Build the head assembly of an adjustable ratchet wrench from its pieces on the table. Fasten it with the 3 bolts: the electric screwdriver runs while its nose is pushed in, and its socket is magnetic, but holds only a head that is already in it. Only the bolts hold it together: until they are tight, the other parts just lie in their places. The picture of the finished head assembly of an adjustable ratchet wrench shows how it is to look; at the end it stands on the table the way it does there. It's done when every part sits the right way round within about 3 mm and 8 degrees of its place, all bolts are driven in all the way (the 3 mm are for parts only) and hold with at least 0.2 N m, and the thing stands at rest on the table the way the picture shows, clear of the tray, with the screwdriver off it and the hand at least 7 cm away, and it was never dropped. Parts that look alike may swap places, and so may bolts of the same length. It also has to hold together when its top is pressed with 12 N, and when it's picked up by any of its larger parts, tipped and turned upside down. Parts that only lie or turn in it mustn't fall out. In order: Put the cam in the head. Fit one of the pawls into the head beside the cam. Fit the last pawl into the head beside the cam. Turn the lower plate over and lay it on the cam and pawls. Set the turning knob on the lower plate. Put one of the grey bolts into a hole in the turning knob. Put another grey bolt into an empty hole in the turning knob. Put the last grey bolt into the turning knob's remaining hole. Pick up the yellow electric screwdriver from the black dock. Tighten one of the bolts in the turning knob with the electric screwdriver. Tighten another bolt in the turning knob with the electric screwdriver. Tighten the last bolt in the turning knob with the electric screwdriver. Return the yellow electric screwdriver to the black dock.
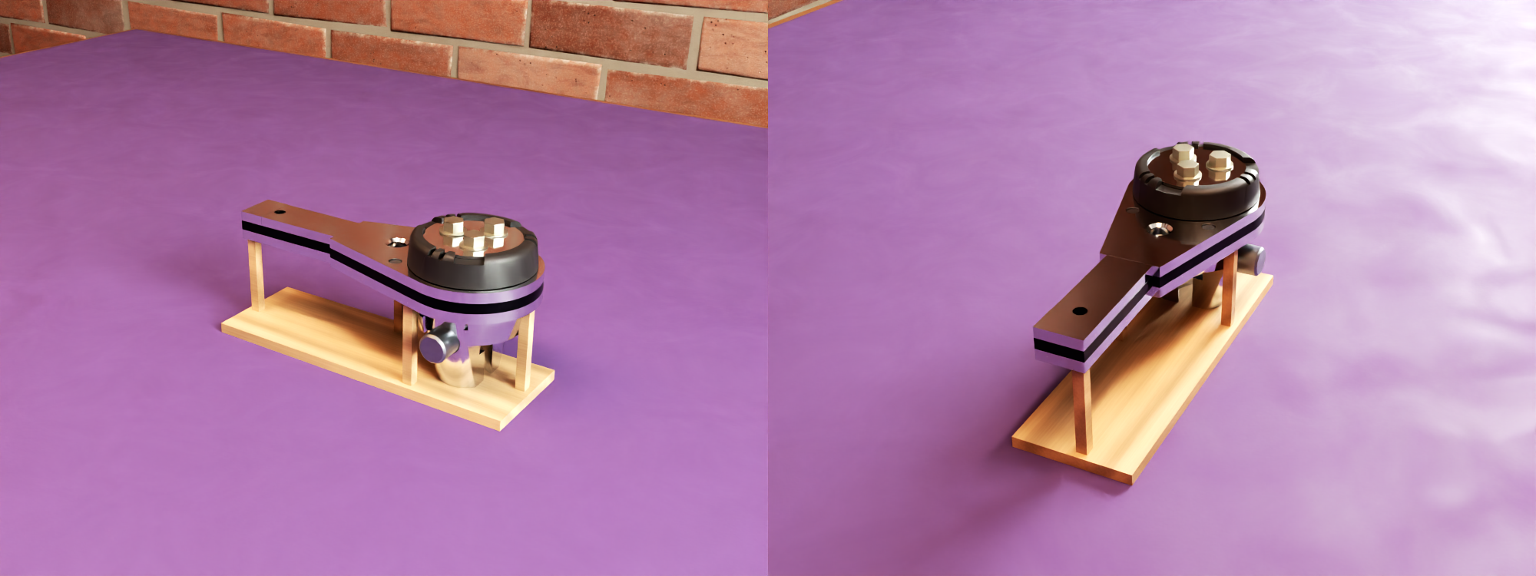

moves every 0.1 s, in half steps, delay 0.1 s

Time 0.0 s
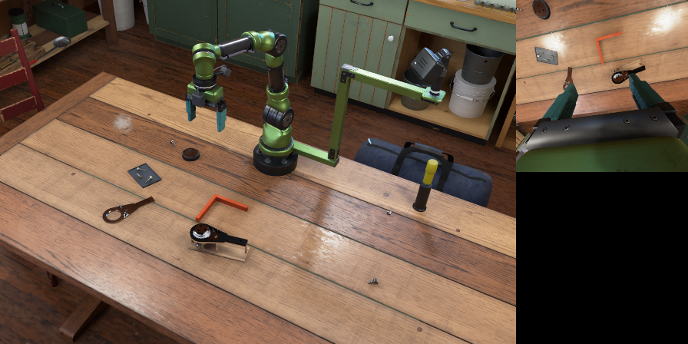C540 R470742591500600500587499451094e519703648

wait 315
R502502501
R519510500500498500500
R540520500500494500500
R561530500500490500500
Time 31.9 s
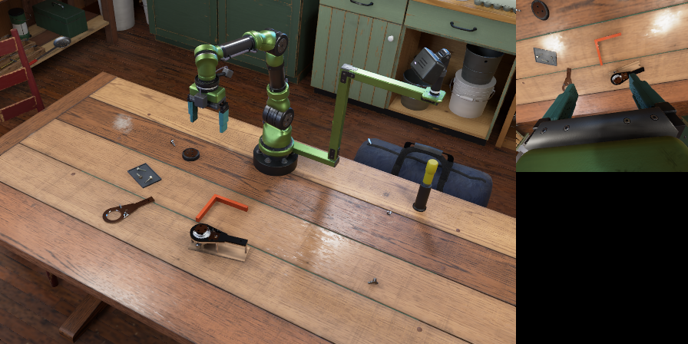C540 R475744591500600500588499453094e522702651

R575538498500486500460
R583544498500486500460
R587548498500486500460
R592546499500484500500
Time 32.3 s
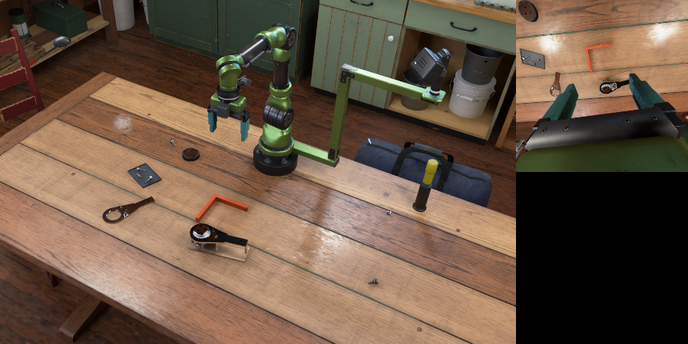C540 R492753590500600500592500462094e529702659

R594542501499484498500
R595542502499486498460
R595544504500486500470
R595546504500484500500
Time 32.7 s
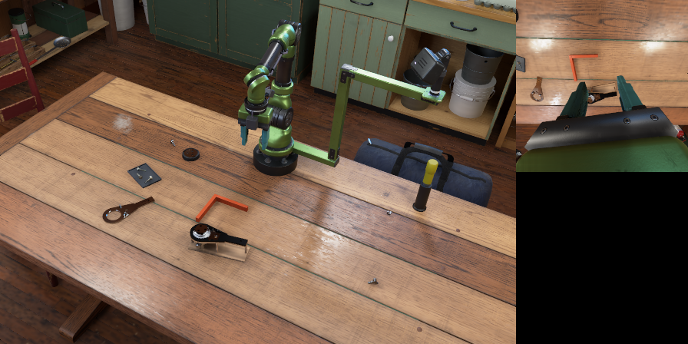C540 R510761591500600500596500471054e533702664

R594548507500484500500
R593548503499484498500
R592546499499484498500
R594546499502486499500
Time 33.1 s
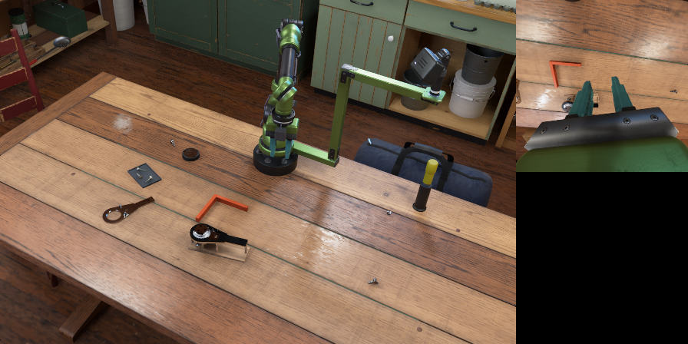C540 R533773591500600500599500484035e535702668

R596548498500486500500
R591548497499484498500
R589546498499484498500
R589544498499484498500
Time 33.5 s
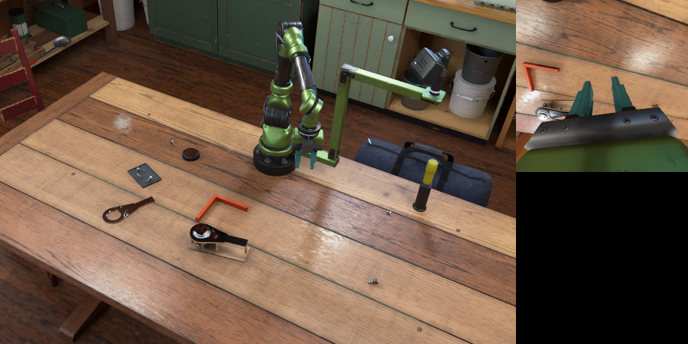C540 R553784591500600500600500495035e534702662

R592544499499484498500
R594546499499486498500
R594548501500486500500
R592548501500484500500
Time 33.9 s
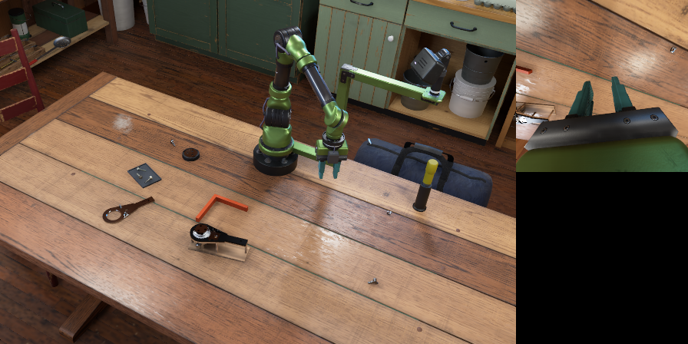C540 R570792591500600501600500505035e532702653

R592546499499484498500
R593546497499484498500
R595548496499484498500
R596550498499486498500
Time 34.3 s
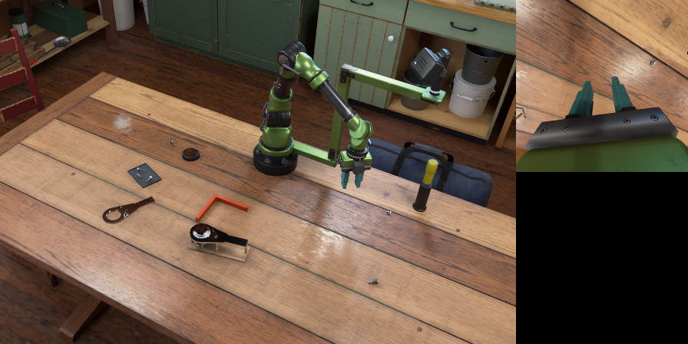C540 R590803592500600501599500517035e535706634

R592548501498486499500
R592548501498484501500
R590548500500484500500
R581546498499486498500
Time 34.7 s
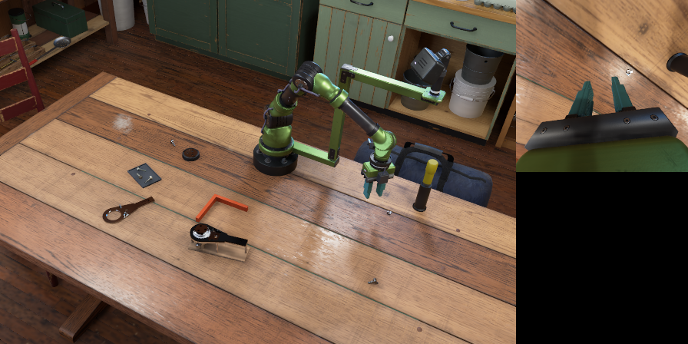C540 R611813592500600501596500528035e546715619

R570544497498488499500e551552461
R558540497498490501500e539552463
R544536499500494500500e527546467
R527534498499496498500e515536473
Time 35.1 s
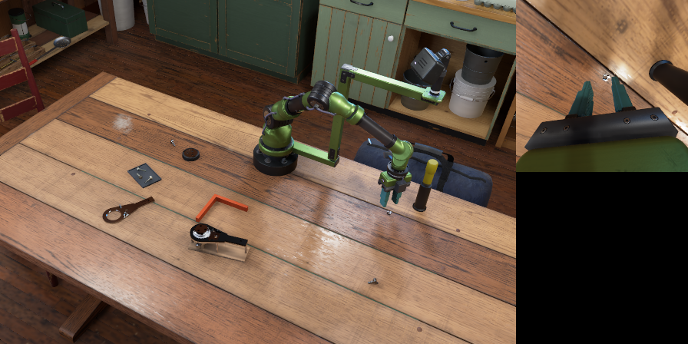C540 R626823593500600501593500536035e559729608

R512532498
R503520497
hold
R500502500
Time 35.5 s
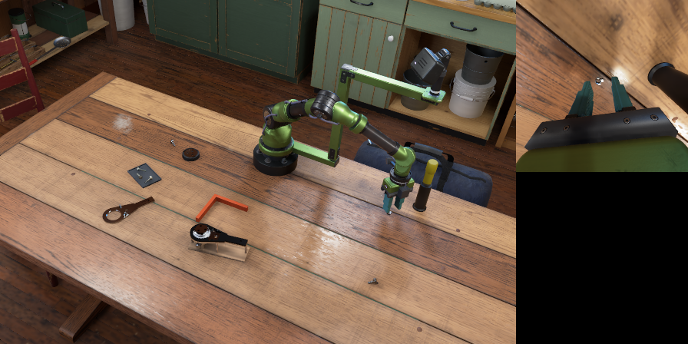C540 R627828592500600501593500537035e561732606

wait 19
R498502499
R494510500500498500500
R494518500500496500500
R496524499500496500500
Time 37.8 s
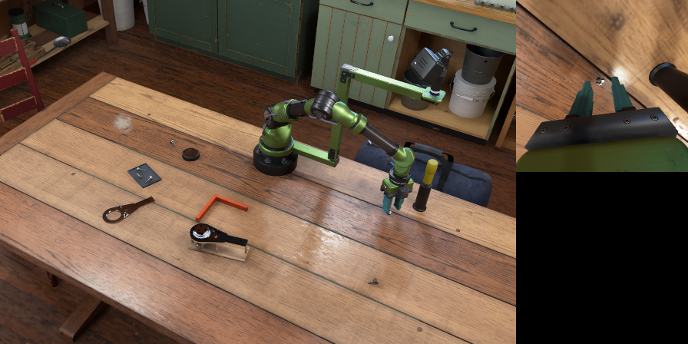C540 R627829593500600501592500538035e560733606

R498524501
R501520502
R502514499
hold
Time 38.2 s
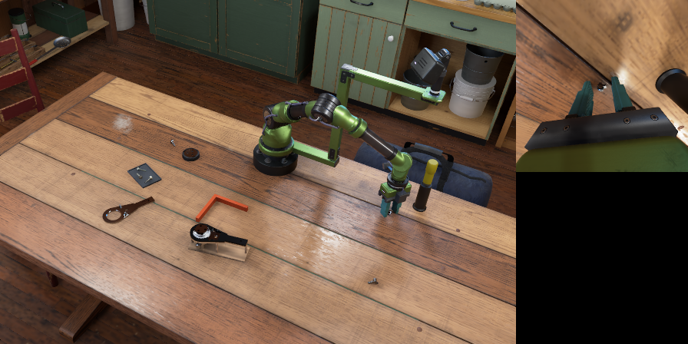C540 R626833593500600500592500539036e561735605

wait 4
R499504498
R499500496500500500496
R498498494
hold
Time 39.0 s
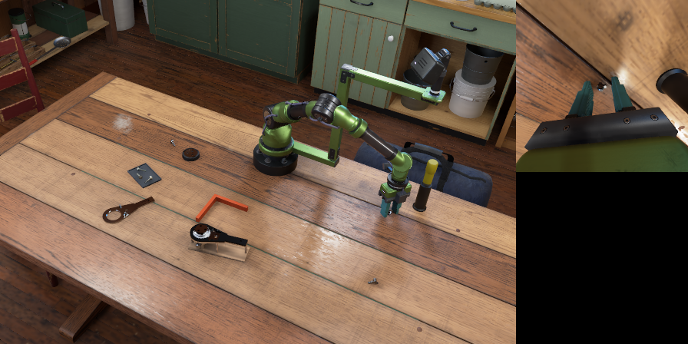C540 R626833592500600500592500539031e561735605

R500498500502500499496
hold
R500500500500500500496
hold
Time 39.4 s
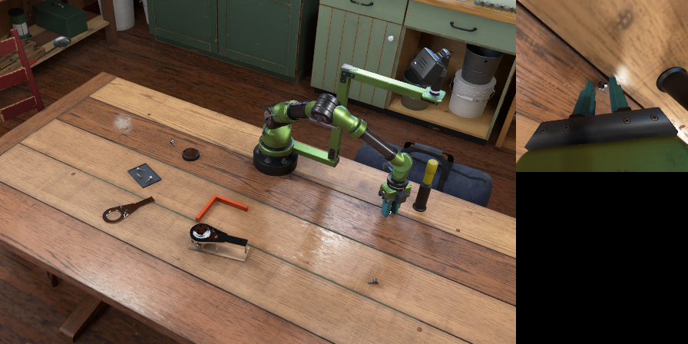C540 R626833592500600501592500539023e561735605

R500500500500500500496
hold
R500500500500500500496
hold
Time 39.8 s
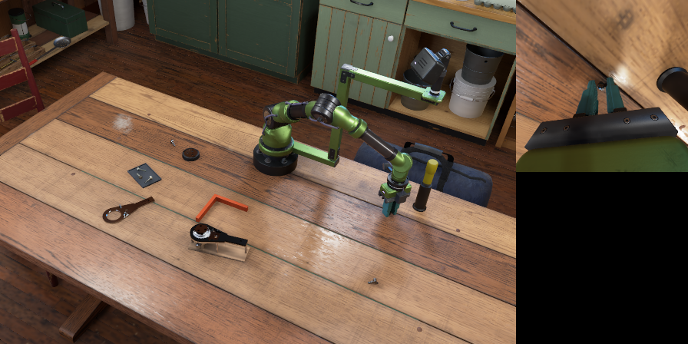C540 R626833592500600501592500539016e561735605

R500500500500500500496
hold
R500500500500500500496
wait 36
R500498500
R498484501
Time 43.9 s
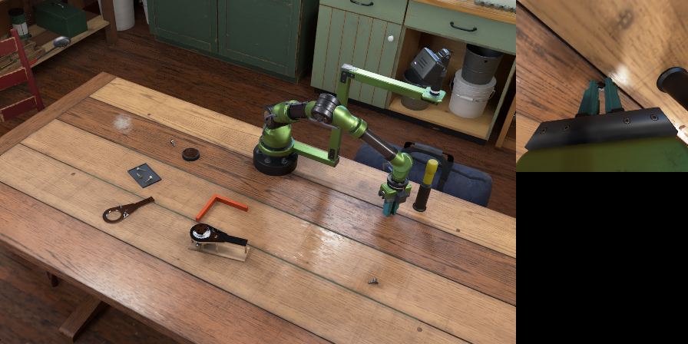C540 R626833592500600501592500539015e561735605

R496466499
R477458492500502500500
R454462485499506498500
R428470478499510498500e435462505
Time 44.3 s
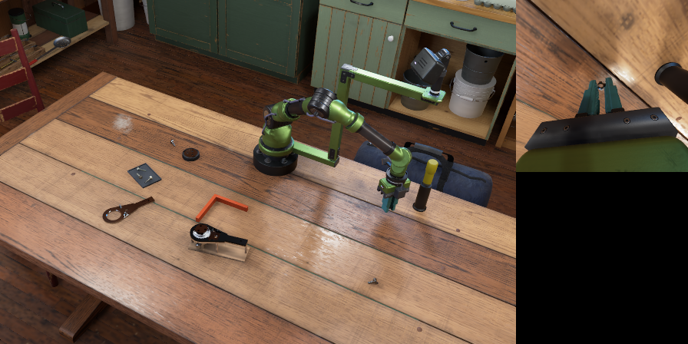C540 R621825590501600500593499537015e555729607

R410476473499512498500
R401486471499514498500
R400494474499514498500
R401492471502514499500
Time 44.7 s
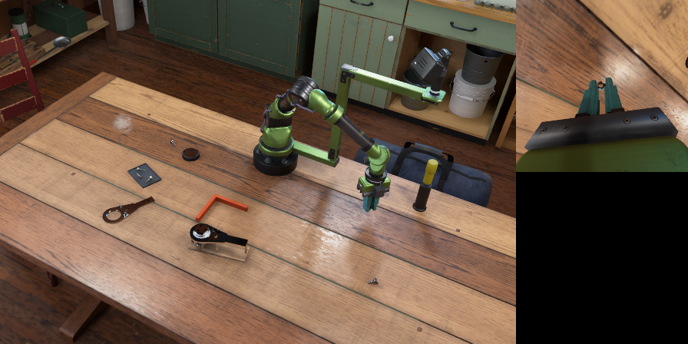C540 R603822585503600499596497529015e543722609

R402488467502512499500
R402490465499512498500
R402494467499514498500
R405492470499514498500
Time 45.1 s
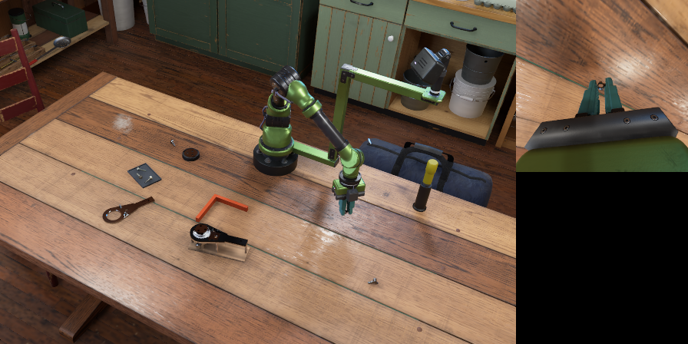C540 R579820577505600499598495519015e527716615

R406490474499514498500e447488525
R401488471499514498500
R396486469501512498500
R396486469501512498500
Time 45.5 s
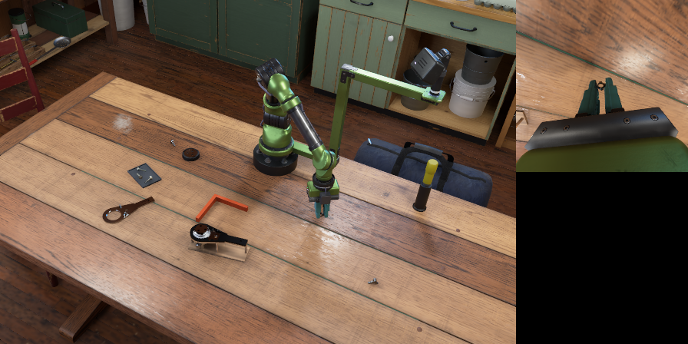C540 R558817571507600499599493509015e515713621

R399488470499514498500
R401490470499514498500
R400492468501514498500
R400492468501514498500
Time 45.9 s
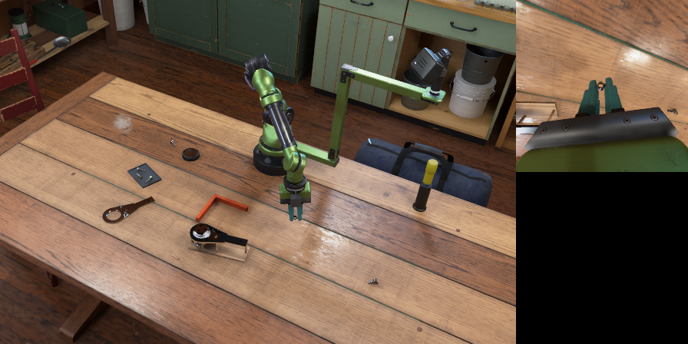C540 R536815564509600498600491499015e507713625

R400490468501514498500
R401488470500512500500
R399486472500512500500
R401486470501514498500
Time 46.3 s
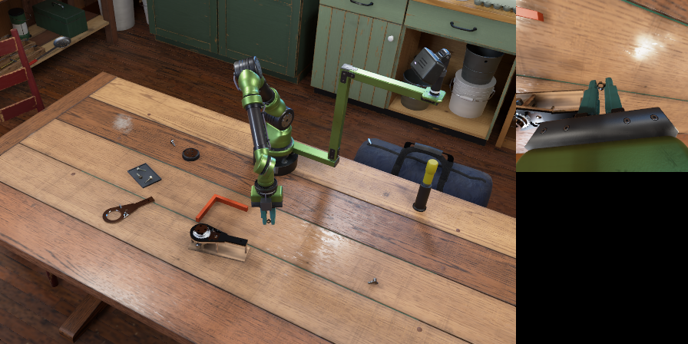C540 R515812558510599497599489489015e499716626

R405488468501514496500e458526494
R407492468499514498500
R407494468499512498500
R414496472501512498500
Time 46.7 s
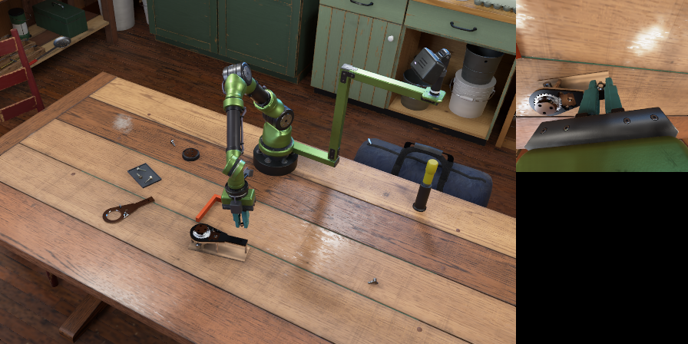C540 R494810551513599497597487479015e491721624

R425498479501510498500
R441504485500508500500
R455510489500506500500
R472516492500504500500
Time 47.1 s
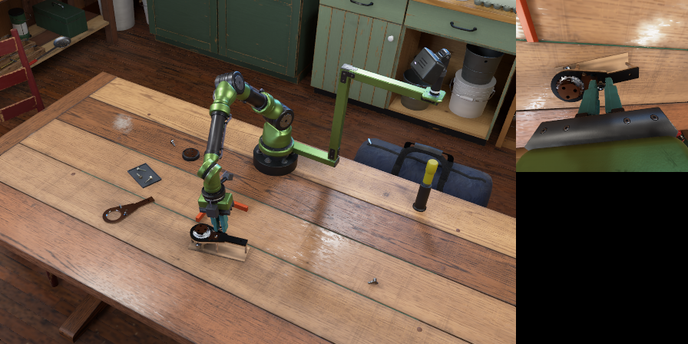C540 R481811547514599497595485473015e486727621

R488520495
R498516499
hold
hold
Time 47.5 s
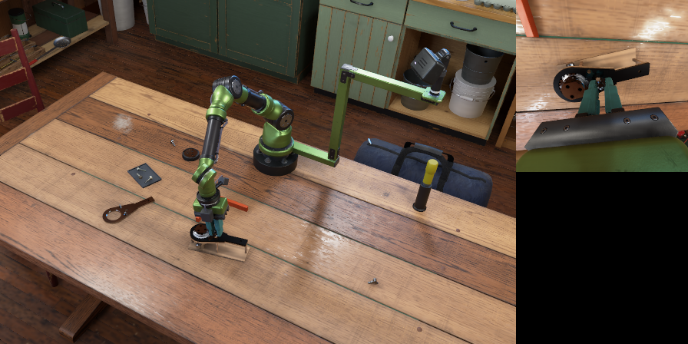C540 R479814547514599497595486472015e485729620

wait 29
R499508502
R499518504
R499520504500498500500
R499514502
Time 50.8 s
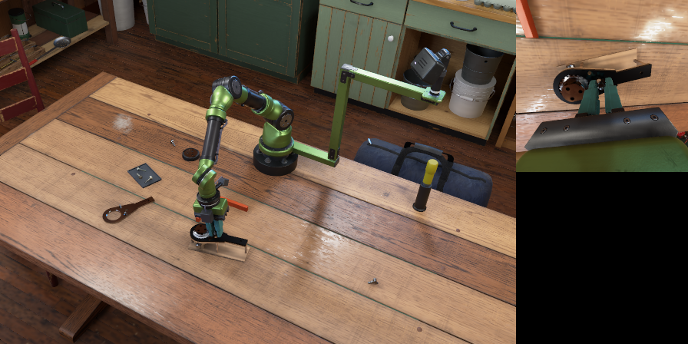C540 R479816547514599497595486473015e484729620

R498508501
hold
hold
hold
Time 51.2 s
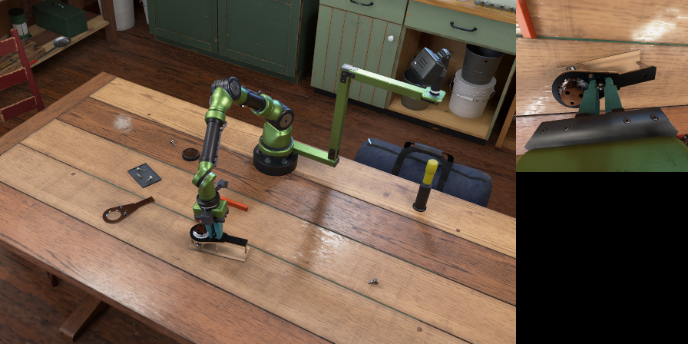C540 R479817548514599497595486473015e484730620

R500500500500500500515
R500500500500500500509
hold
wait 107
R498490501
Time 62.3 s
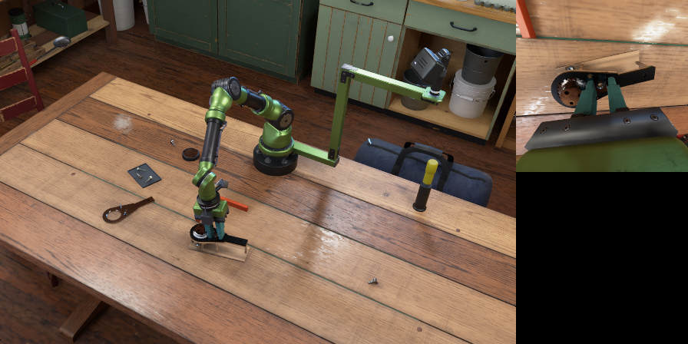C540 R479817548514599497595485473024e484730620

R498472499
R492462509499510502500
R489466526499520504500e508470533
R484478545499534504500
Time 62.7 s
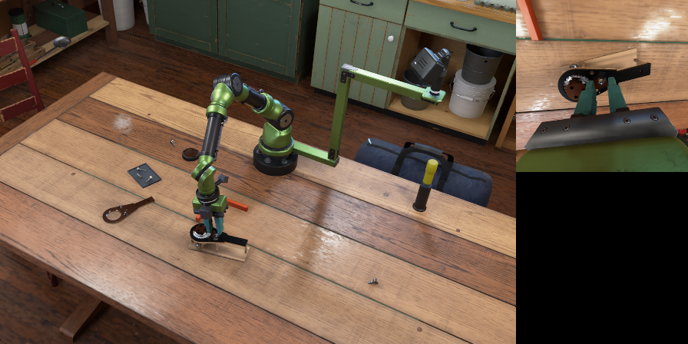C540 R478812549513599495594486468024e486727621

R480490558500544506500
R476498566500552506500
R475504570497556505500
R473506571495556506500
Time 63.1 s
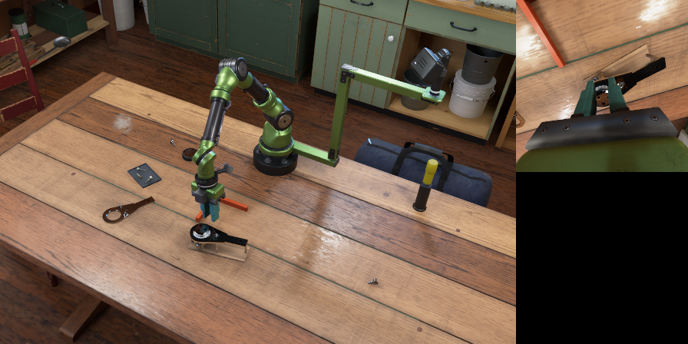C540 R473810562506599491578490439024e489718632

R472506567495556506500
R472506567493558504500
R473508569492558502522
R472508571490556503500
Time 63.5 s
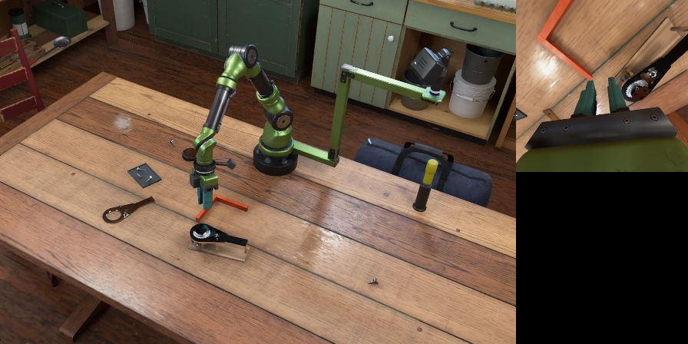C540 R467811577498599486546488412024e497711641

R472506573490556501500
R474502573490558501500
R475500570488556502500
R475500568485556500500
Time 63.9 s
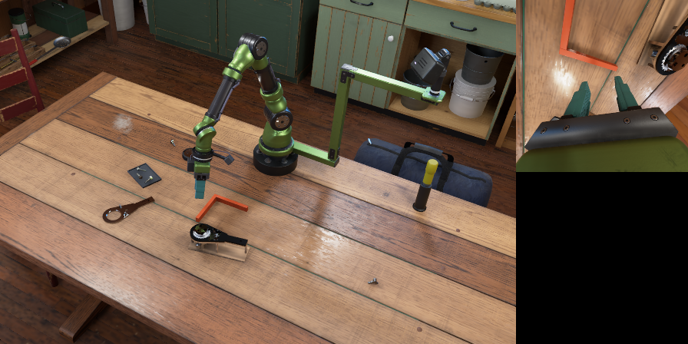C540 R461812592489597480506481402046e504706648

R473502569485556498500
R471504569484554496500
R469506570484554496500
R469508570482554497500
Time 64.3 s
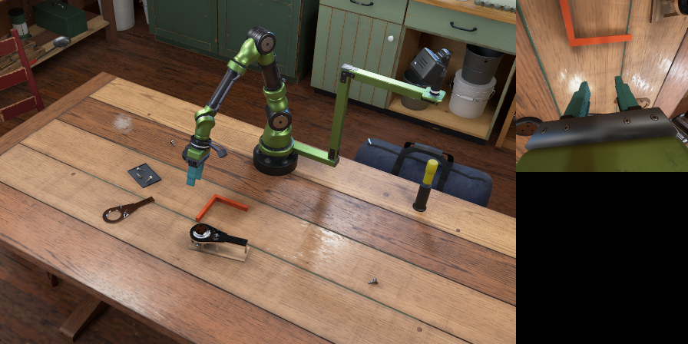C540 R455813607481595475466470411046e511704654

R470508572480554498500e513496509
R470506574480554496500
R471502569477552494500e504498507
R469502570477552494500
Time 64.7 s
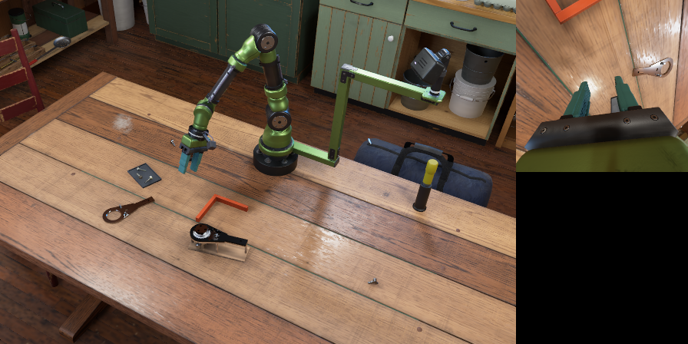C540 R448814625472591470430459442046e513703657

R468504568477552492500e489502503
R468506573475552493500
R470502568473550494500e480504502
R472504571472552492500
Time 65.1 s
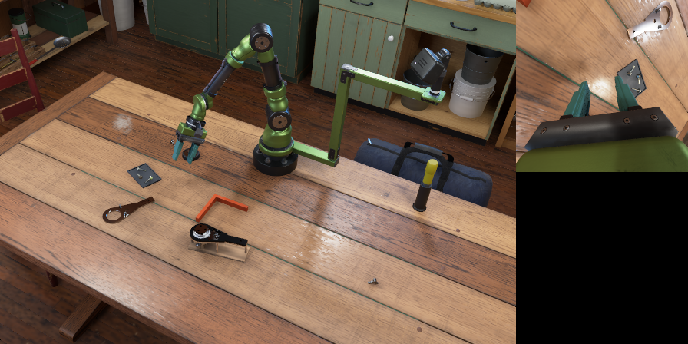C540 R442815638465587466414456475046e511704658

R471506569472550490500e465510502
R472508573470550490500
R473506571470548490500e454516501
R474504573469546488500e451520496
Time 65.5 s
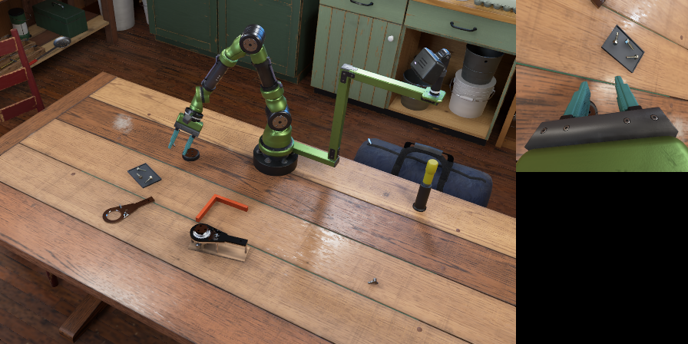C540 R435816656456581461410463524046e502707659

R475502570467546487500e447524497
R479504569467544489500e445526498
R482504566469540488500e443530499
R482504558472534490500e445532498
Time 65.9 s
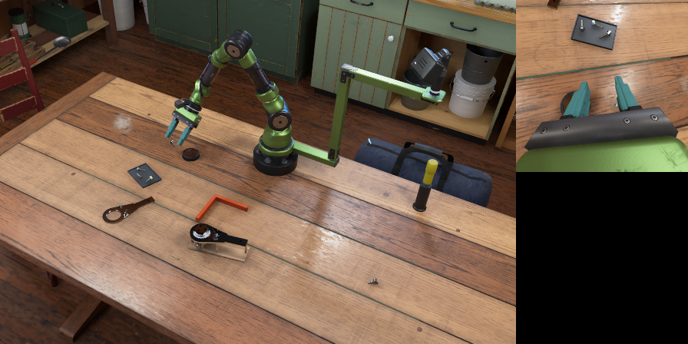C540 R431817671450575457421481558046e490712658

R482504551476530491500e451532503
R484508543479526492500e452534502
R486514536481522493500e454536501
R491520524488514495500e457536496
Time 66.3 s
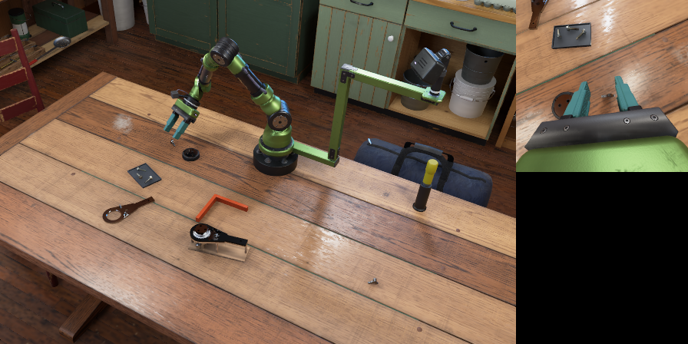C540 R428818680446571455432495573046e482718659

R495526512495506497500
R497522503
R498512501
R500504500500500500500
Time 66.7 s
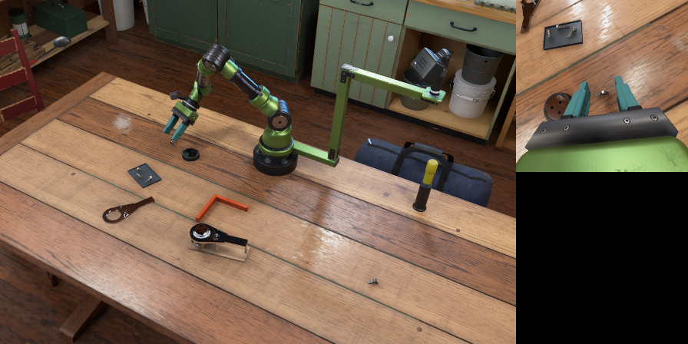C540 R427823682446571455435499576046e474724659

R500500500
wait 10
R500502500
R501514498500502500500
R503528497500504500500e482520495
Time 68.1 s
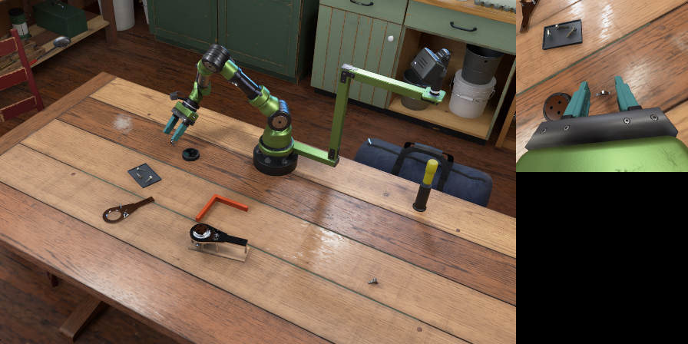C540 R427823682446571455436499576046e474725659

R503532497e474530489
R501528498e473532485
R501520498
R502514499
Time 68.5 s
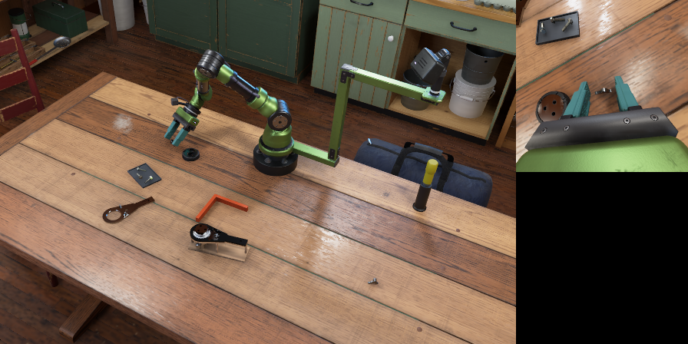C540 R427829681445571455437500577046e469729657

hold
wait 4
R500500500
R499498498
R498496499500500500460
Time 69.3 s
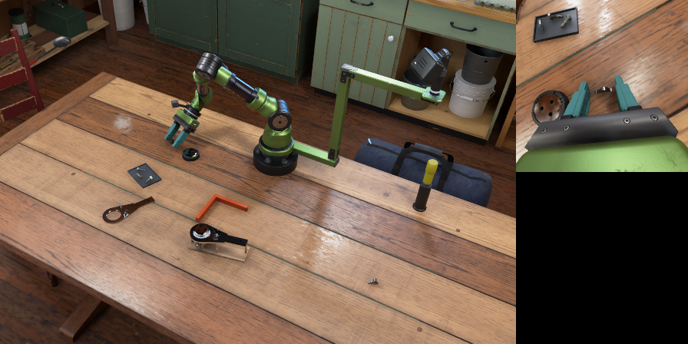C540 R427831681445571455437500577046e468731657

R498498501500500500460
R500500500500500500460
hold
R500500500500500500460
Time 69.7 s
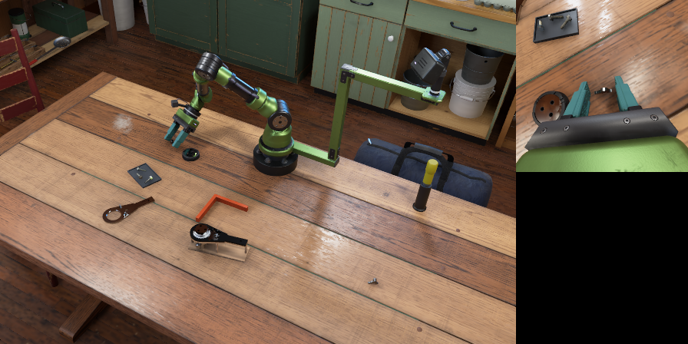C540 R427830681445571455437500578035e468731657

R500500500500500500469
hold
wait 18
R500496500
R499480498
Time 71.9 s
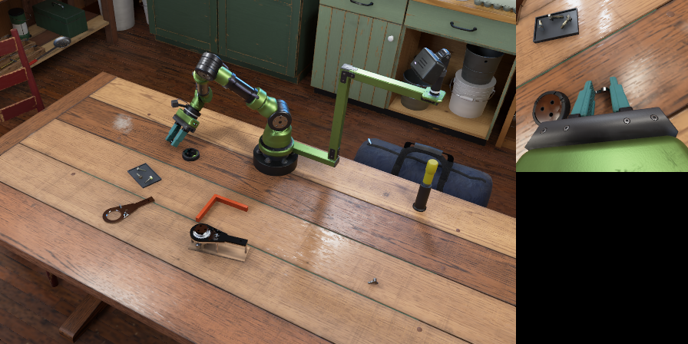C540 R427830681445571455437500578030e468731657

R501464491499502498500
R513462473500502492500
R523470451499504484500
R530480428497506476500
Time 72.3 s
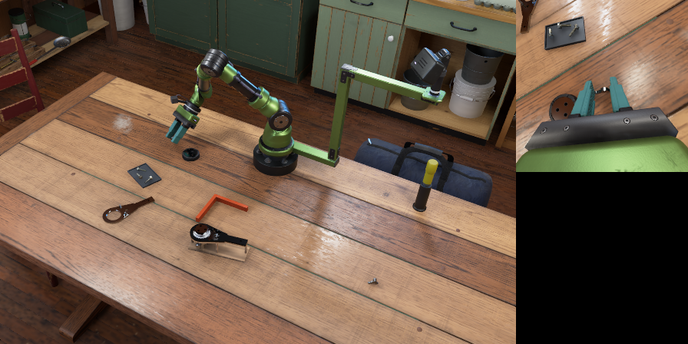C540 R429824677447573456438502578030e473725653

R536488414497508470500
R543494407498510465500e560476423
R545496407498510465500
R546494404498510467500
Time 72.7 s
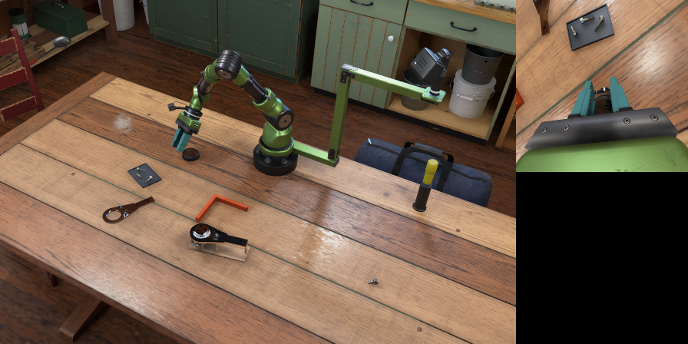C540 R437821659462582458446517582030e485718639

R550490403500512466500
R551488405502512464500
R549488408502512464500
R547488408502512466500e563504452
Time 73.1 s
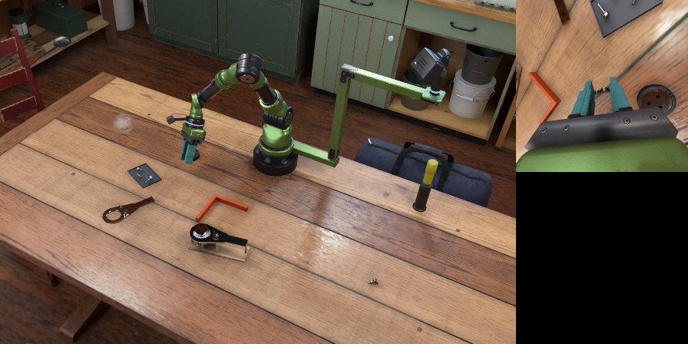C540 R448819638481590461459529586030e502714627

R547488408502512466500
R547490408502512466500
R545490407505514467500
R544490405507514467500
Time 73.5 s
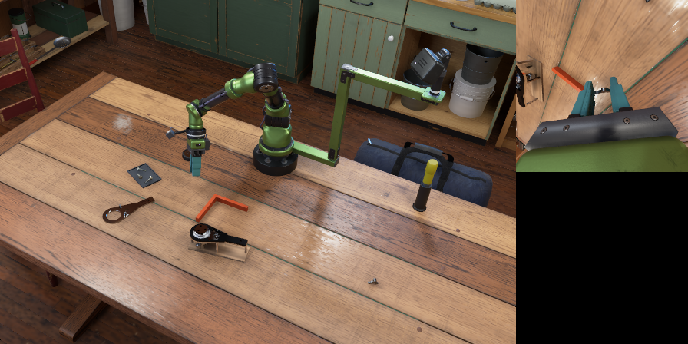C540 R458817618500593464475535590030e514716617

R544490405507514467500
R546490402507512467500
R547490402507512467500
R550488403507514467500
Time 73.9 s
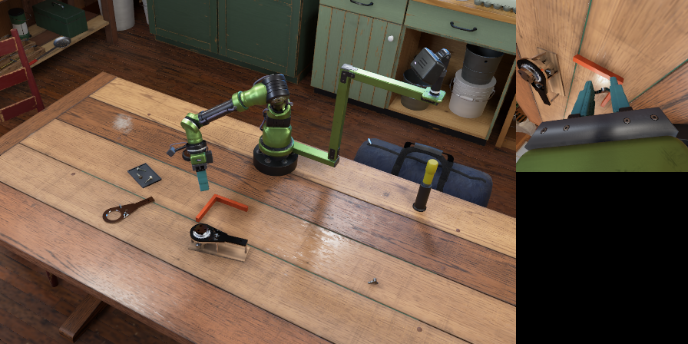C540 R468814597520593468492534594030e522721609

R551488405509514468500
R549486408511512467500
R547484408511512467500
R545484407512512469500
